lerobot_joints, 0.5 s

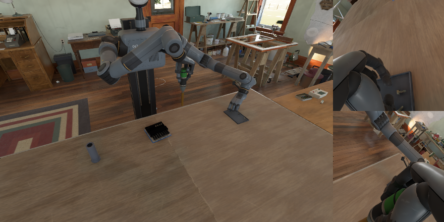R joints 73 26 -36 92 99 -93 -35, 503 83 354, 0 0 -100, -38 93 1, 26, tips 17 17 124, 24 58 125, 6 60 124, -14 43 56. L joints 12 54 0 72 89 -82 -78, 506 484 24, 0 -1 -100, -43 90 -1, 4, tips 17 -31 107, 25 -61 109, 6 -44 75, -13 -40 66. Torso joints 646. Base. Camera 1181 -288 722, -74 30 -60, 38 92 -2
{"right_j1.pos": 72.6, "right_j2.pos": 26.1, "right_j3.pos": -36.3, "right_j4.pos": 92.1, "right_j5.pos": 99.3, "right_j6.pos": -93.3, "right_j7.pos": -34.6, "right_grip.pos": 27, "right_thumb_x.pos": 16.6, "right_thumb_y.pos": 16.9, "right_thumb_z.pos": 123.7, "right_index_x.pos": 24.5, "right_index_y.pos": 58.0, "right_index_z.pos": 125.0, "right_middle_x.pos": 5.6, "right_middle_y.pos": 60.4, "right_middle_z.pos": 124.0, "right_ring_x.pos": -13.5, "right_ring_y.pos": 42.7, "right_ring_z.pos": 56.2, "left_j1.pos": 12.2, "left_j2.pos": 53.7, "left_j3.pos": -0.4, "left_j4.pos": 72.2, "left_j5.pos": 88.7, "left_j6.pos": -81.6, "left_j7.pos": -77.7, "left_grip.pos": 5, "left_thumb_x.pos": 17.3, "left_thumb_y.pos": -31.4, "left_thumb_z.pos": 107.4, "left_index_x.pos": 25.2, "left_index_y.pos": -60.7, "left_index_z.pos": 108.6, "left_middle_x.pos": 5.6, "left_middle_y.pos": -43.9, "left_middle_z.pos": 74.9, "left_ring_x.pos": -13.1, "left_ring_y.pos": -39.8, "left_ring_z.pos": 66.5, "t1.pos": 645.9, "forward.pos": 0.0, "left.pos": 0.0, "turn_left.pos": 0.0}

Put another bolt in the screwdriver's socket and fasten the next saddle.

{"right_j1.pos": 72.6, "right_j2.pos": 26.1, "right_j3.pos": -36.2, "right_j4.pos": 92.2, "right_j5.pos": 99.3, "right_j6.pos": -93.4, "right_j7.pos": -34.5, "right_grip.pos": 12, "right_thumb_x.pos": 19.0, "right_thumb_y.pos": 46.2, "right_thumb_z.pos": 115.8, "right_index_x.pos": 24.4, "right_index_y.pos": 46.3, "right_index_z.pos": 120.1, "right_middle_x.pos": 5.6, "right_middle_y.pos": 43.5, "right_middle_z.pos": 115.2, "right_ring_x.pos": -13.4, "right_ring_y.pos": 42.7, "right_ring_z.pos": 56.2, "left_j1.pos": 12.1, "left_j2.pos": 53.7, "left_j3.pos": -0.3, "left_j4.pos": 72.3, "left_j5.pos": 88.7, "left_j6.pos": -81.6, "left_j7.pos": -77.7, "left_grip.pos": 4, "left_thumb_x.pos": 17.2, "left_thumb_y.pos": -31.8, "left_thumb_z.pos": 107.8, "left_index_x.pos": 25.2, "left_index_y.pos": -60.7, "left_index_z.pos": 108.6, "left_middle_x.pos": 5.6, "left_middle_y.pos": -43.9, "left_middle_z.pos": 75.0, "left_ring_x.pos": -13.2, "left_ring_y.pos": -40.3, "left_ring_z.pos": 66.0, "t1.pos": 646.0, "forward.pos": 0.1, "left.pos": -0.1, "turn_left.pos": 0.0}
